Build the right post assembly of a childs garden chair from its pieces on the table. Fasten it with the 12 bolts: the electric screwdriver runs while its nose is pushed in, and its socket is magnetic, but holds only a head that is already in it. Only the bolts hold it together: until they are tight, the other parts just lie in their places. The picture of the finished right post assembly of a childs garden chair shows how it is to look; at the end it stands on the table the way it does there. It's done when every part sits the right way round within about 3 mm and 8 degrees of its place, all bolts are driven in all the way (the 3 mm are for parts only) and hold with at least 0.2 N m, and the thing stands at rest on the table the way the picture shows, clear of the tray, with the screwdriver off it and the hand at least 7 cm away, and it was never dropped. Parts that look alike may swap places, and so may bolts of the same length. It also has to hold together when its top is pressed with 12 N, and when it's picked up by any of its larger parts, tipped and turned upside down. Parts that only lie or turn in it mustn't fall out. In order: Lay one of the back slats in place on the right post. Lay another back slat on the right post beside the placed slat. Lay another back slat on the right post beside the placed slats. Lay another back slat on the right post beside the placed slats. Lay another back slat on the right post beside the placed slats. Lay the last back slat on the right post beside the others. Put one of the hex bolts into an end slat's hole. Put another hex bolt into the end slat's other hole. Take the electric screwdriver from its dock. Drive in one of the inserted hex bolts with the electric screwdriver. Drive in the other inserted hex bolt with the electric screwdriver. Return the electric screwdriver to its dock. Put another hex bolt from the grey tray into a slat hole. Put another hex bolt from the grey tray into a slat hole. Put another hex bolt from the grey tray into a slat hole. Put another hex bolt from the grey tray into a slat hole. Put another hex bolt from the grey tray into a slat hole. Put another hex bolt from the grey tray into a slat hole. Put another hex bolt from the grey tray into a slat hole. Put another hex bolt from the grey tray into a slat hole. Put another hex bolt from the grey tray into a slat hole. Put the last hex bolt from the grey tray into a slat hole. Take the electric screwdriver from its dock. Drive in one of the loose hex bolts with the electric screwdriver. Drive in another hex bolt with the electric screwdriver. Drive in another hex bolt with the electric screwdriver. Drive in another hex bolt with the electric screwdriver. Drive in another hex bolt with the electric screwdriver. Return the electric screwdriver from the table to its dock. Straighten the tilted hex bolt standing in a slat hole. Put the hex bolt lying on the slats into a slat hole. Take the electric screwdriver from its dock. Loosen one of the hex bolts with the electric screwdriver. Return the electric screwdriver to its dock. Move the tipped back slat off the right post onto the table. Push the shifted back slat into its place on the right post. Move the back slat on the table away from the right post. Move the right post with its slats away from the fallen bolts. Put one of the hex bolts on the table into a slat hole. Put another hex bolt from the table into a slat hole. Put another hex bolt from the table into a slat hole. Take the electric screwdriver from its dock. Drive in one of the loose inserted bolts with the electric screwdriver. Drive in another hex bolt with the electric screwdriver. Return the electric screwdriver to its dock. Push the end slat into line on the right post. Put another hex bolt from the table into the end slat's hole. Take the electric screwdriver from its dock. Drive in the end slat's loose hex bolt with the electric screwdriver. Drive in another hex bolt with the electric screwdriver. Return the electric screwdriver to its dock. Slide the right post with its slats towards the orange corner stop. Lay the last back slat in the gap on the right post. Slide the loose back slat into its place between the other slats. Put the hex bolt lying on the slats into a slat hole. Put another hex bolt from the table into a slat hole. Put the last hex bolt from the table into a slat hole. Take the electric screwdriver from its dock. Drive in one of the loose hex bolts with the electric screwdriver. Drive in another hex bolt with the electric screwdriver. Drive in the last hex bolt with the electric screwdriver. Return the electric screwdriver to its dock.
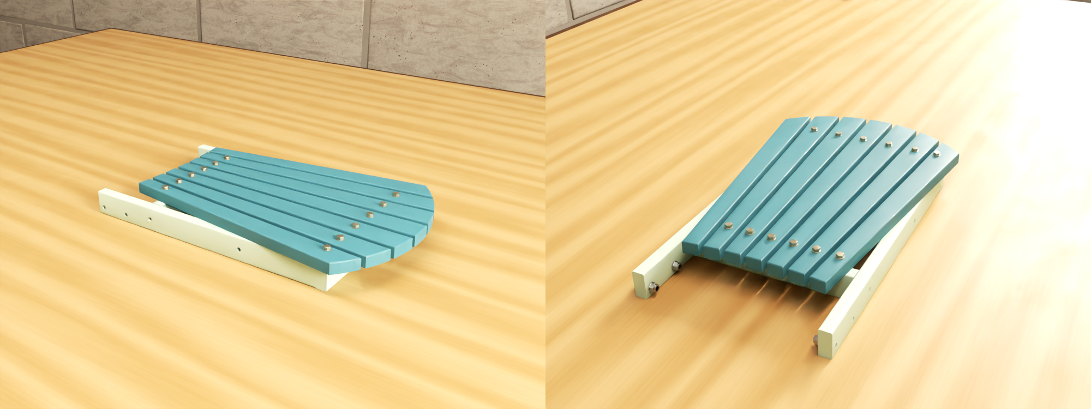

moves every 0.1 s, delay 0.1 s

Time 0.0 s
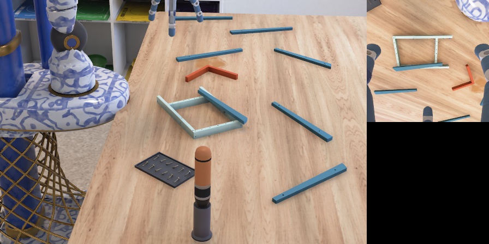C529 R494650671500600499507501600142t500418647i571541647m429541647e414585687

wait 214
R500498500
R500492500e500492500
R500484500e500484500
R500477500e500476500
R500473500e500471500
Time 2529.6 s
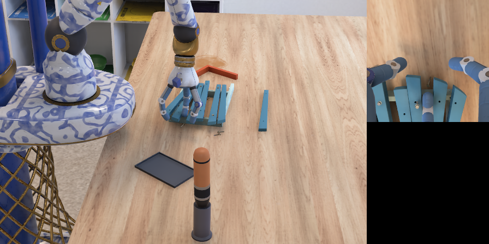C529 R499714647494597474426513566070t500457646i537522646m463522646e477582632

R501489503
R501485505
R501483506
R501482505
R501483504
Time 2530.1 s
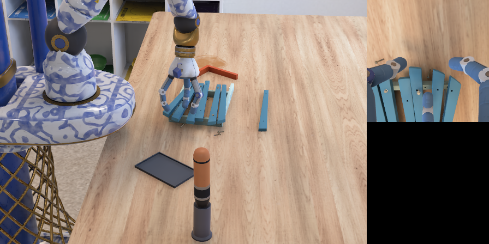C529 R499707649495597474426514566070t500457646i537522646m463522646e473579631

R501490502
hold
hold
hold
R500499500
hold
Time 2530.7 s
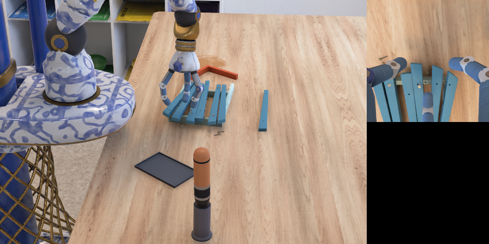C529 R500704650494596474426513566070t500457646i537522646m463522646e470577631

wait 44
R500500500500499501500
R501501499504495503500
R502502499507491506500
R503502498509489507500
R503502498509489507500
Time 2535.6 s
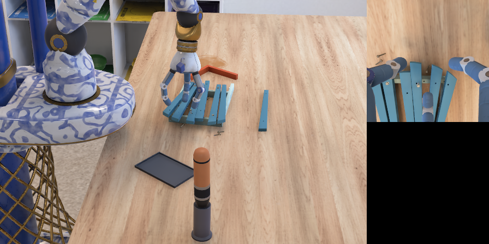C529 R500704650490597480420505560070t500457646i537522646m463522646e472579626

R502502498510489507500
R502502498510489507500
R503502498510489507500
R503502498510489506500
R503502498511489505500
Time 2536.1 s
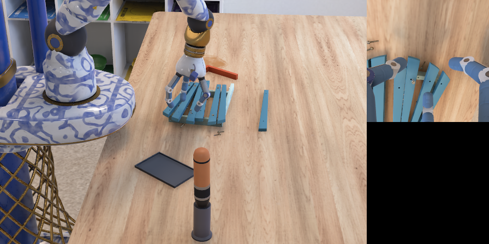C529 R501705650481598491411487544070t500457646i537522646m463522646e475583617

R502502498511489505500
R502502498511489505500
R503502498510490504500
R502502499506494503500
hold
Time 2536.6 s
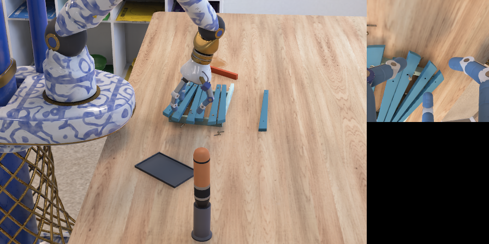C529 R502706649472596505407471522070t500457646i537522646m463522646e478589605

hold
hold
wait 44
R500501500
R500506500
R500511500
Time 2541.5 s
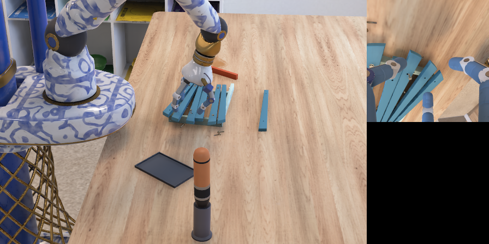C529 R502706649470595506407470520070t500457646i537522646m463522646e479591605

R500512500
R500510500
hold
hold
hold
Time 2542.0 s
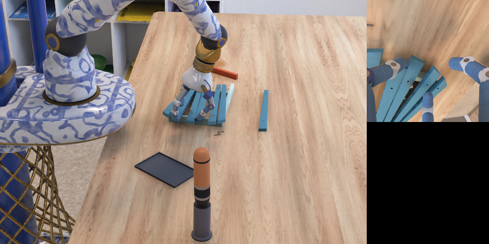C529 R502711649470595506407470520070t500457646i537522646m463522646e482594605

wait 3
R500501500
R500503500
R500504500
R500505500
R500506500
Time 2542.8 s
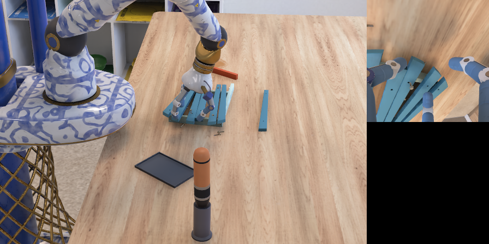C529 R502713649470595506407470520070t500457646i537522646m463522646e482595605

R500505500
R499503500
R498502500
R497501500
R497500501
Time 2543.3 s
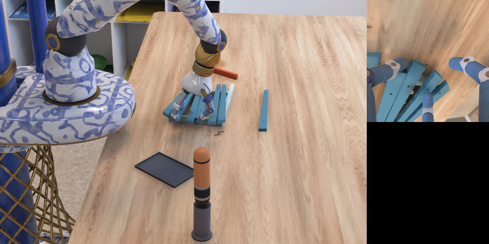C529 R502715649470595506407470520070t500457646i537522646m463522646e483595605

hold
R498499501
R497500500
R497500500
R497500500
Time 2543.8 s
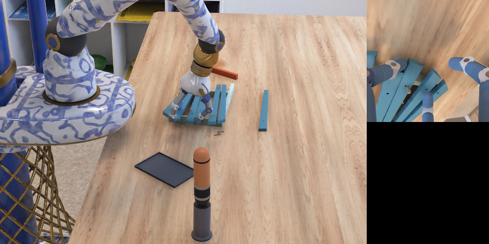C529 R500715649470595506407470520070t500457646i537522646m463522646e483595605

R497499501
R497500501t500501500
R497500501
R497500501t500503500
R497500501
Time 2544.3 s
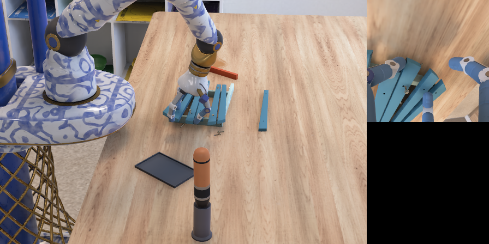C529 R499715650470595506407470520071t500455646i537522646m463522646e482594605

R497500501
R497500500
R497500500t500503500
R497500501
R497499501
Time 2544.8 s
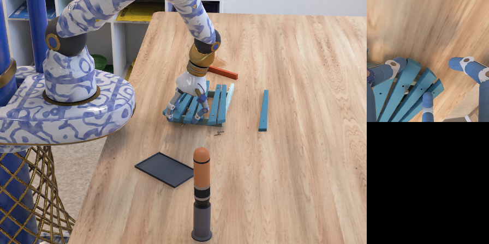C529 R498715650471595506407470520070t500456647i537522646m463522646e482594605

R497499501
R497500501t500503500
hold
R498500501
Rt500503500
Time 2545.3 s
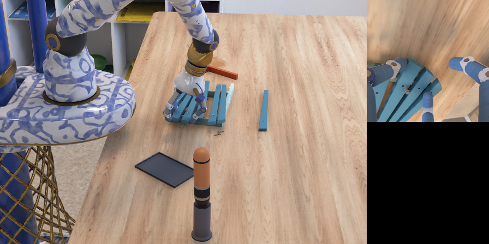C529 R497715650470595506407470520070t500457647i537522646m463522646e482593606

hold
hold
hold
hold
hold
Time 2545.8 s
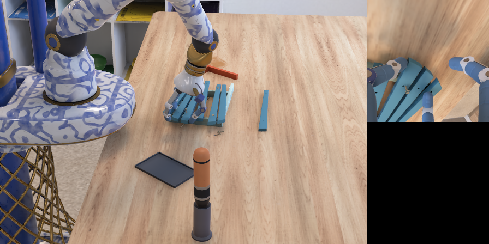C529 R497714650470595506407470520070t500457647i537522646m463522646e482593606

hold
R502499500
R503497499
R504494499t500501499
R503489498t500499499
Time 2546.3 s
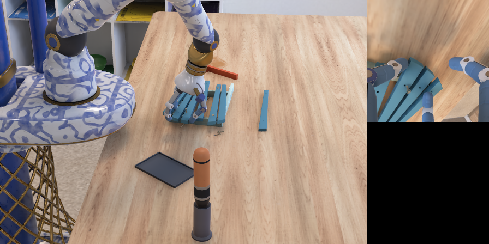C529 R497714650470595506407470520068t500459647i537522646m463522646e481593605

R502483499t500498500
R502481502499504500500t500494500i503502500m497502500
R505485507495514499500t500490500i508505500m492505500
R509489512492523498500t500496500i503502500m497502500
R510490514491528498500t500494500i506503500m494503500
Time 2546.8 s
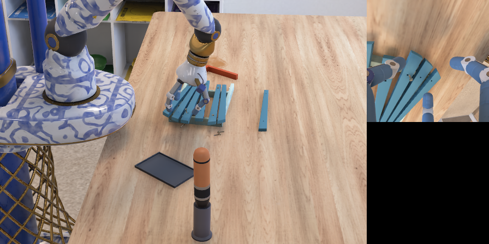C529 R499707651472596506409471529077t500453646i540523646m460523647e478588607

R510489514492529498500t500490500i508505500m491505500
R510489515492529498500t500485500i513507500m487507500
R509490515492529498500t500485500i514508500m487508500
R509490515493529497500m491505500
R510489514494529497500i505503500
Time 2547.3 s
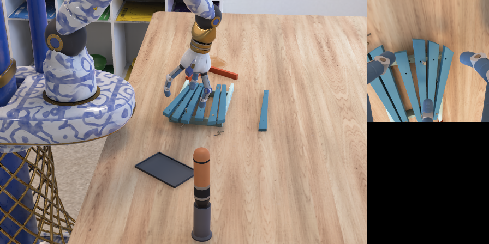C529 R504701660479598503438484577113t500435647i556532647m444532647e474581621

R510489514494529497500
R510490514494529497500
R510490515494529497500
R510490515495529497500
R510490514496529496500
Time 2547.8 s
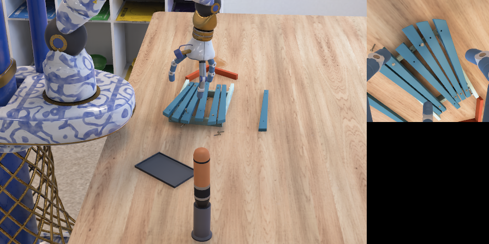C529 R510696668487599502486496599119t500432646i559534647m442534647e471578631

R510490514496529496500
R510489515496530496500
R510489515497530496500
R510489514497529496500
R510490513498528496500
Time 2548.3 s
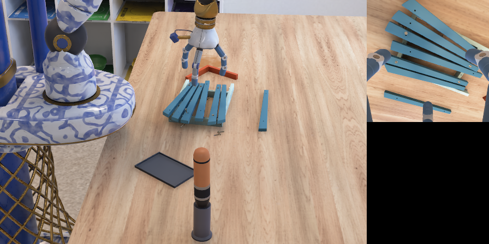C529 R514691675494600501534502594119t500432646i559534647m442534647e468576637

R509492512499525497500
R506493509499520497500
hold
R501499501500503499500
hold
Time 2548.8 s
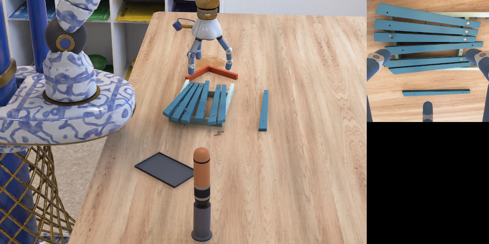C529 R518687680499600499567501574119t500432646i559534647m442534647e465575643

R500500500
hold
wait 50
R500500502499501500500t500504500i498499500m502499500
R501504509497503501500t500506500i496498500m504498500
R502509517494506501500t500508500i493496500m506497500
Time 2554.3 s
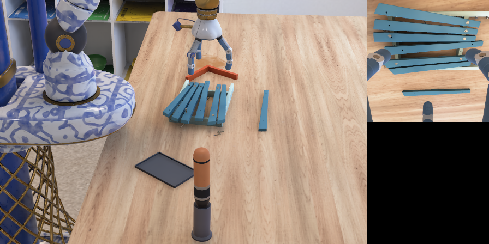C529 R518687680500600499567501574118t500433646i559534647m442533647e465575643

R503513524492509501500t500509500i490494500m509495500
R503513527491511500500t500502501i494496501m506497501
R504513528490511500500t500510500i485491500m516491500
R504514528490511500500t500513500i482490499m518489499
R503515529490511499500t500522498i474485495m526485495
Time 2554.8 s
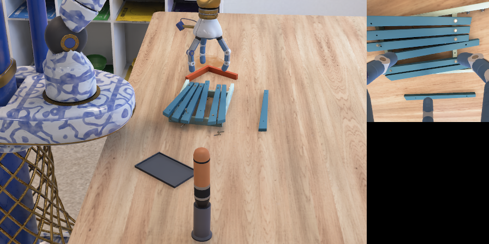C529 R519694693497599484579512560086t500447647i544525647m457525647e474585660

R503514529490511498500t500525495i472484491m528484491
R503514529490510498500t500525493i476486490m524486490
R504515527490510498500t500492502i514508504m486508504
R504518524491509498500
R503520519493507498500m479512506
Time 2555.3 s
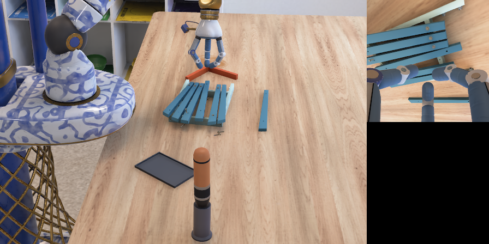C529 R520701707495594467590519540041t500467645i523513643m477513644e477601678

R502520512
R500519505
R500516501
R500512500
R500507500
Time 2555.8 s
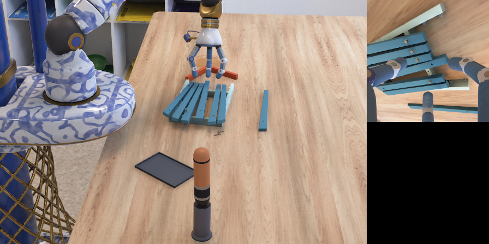C529 R520710712495593462592520535069t500457647i537521647m463521647e479608683

hold
R500500500500500500500
hold
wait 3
R500502500
R500504500
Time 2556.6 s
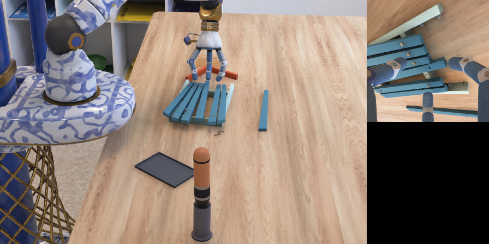C529 R520712712495593463592519535070t500457647i537521647m463521647e479609683

R500505500
R500504500
R500503499
R499502497
R499501495
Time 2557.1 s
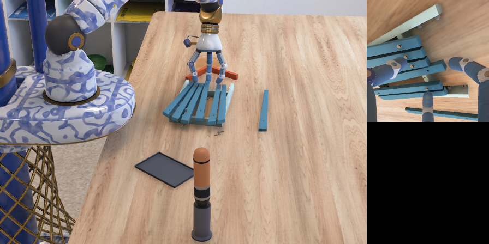C529 R520715711495593463591519535070t500457647i537521647m463521647e480610683

R499500495
R499499496
R500499496
R500499496
R500500496
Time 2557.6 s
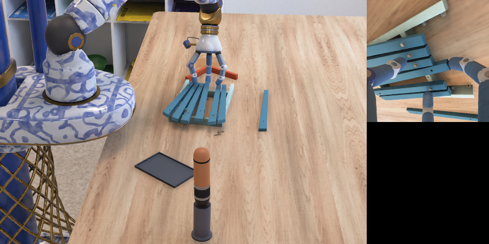C529 R520714709495593463592519535070t500457647i537522647m463521647e480609682

R500500496
R501500495
R501500495
R500500495
R500499496
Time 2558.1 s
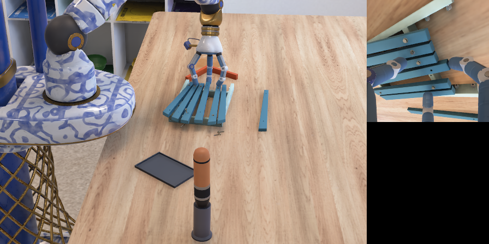C529 R521715707495593463592519535070t500457647i537522647m463521647e480608681

R500499495
R500500495
R500500496
R500499497
R500499497
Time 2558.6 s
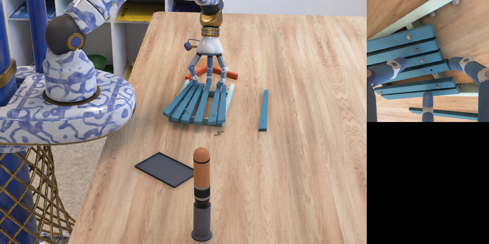C529 R521714705495593463591519535070t500457647i537522647m463521647e480607680

R500500497
R500500497
hold
hold
R500500500
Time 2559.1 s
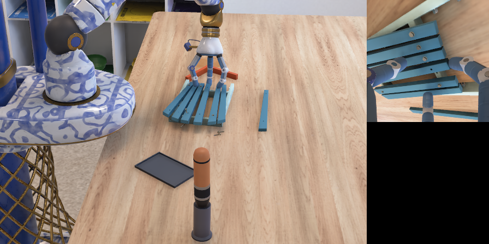C529 R521714704495593463592519535070t500457647i538522647m463521647e480606680

hold
hold
hold
hold
hold
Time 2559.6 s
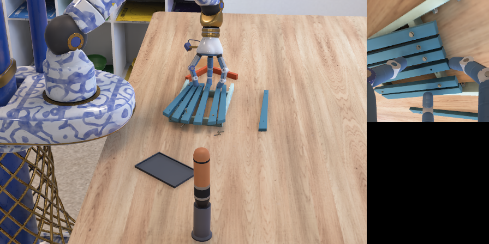C529 R521714704495593463591519535070t500457647i537522647m463521647e480606680

hold
R500499501
R501499503
R501495504
R501490503
